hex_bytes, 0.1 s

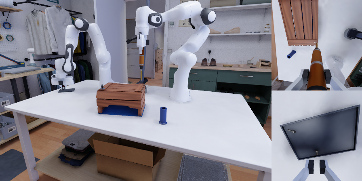R -707 428 1511, 0 100 0, 100 0 0, 11. L 38 71 1156, -3 100 0, 17 1 99, 31. Camera 468, 0 29 96, 100 1 0

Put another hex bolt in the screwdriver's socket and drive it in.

800800800800800800DB5800800800800800800FFF
